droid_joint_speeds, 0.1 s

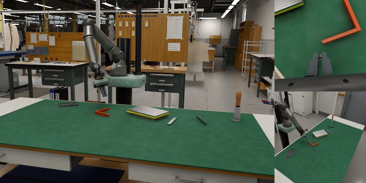R joints 46 42 37 136 36 5 77, 424 15 106, 21 40 -89, 77 -63 -10, 6. Torso joints 574. Base. Camera 2292 728 532, -95 -24 -20, -24 97 1

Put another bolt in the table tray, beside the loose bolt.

[-1.04, -0.23, -0.53, -0.09, 0.26, 0.05, 0.53, 1.00, 0.001, 0.000, 0.000, 0.00]
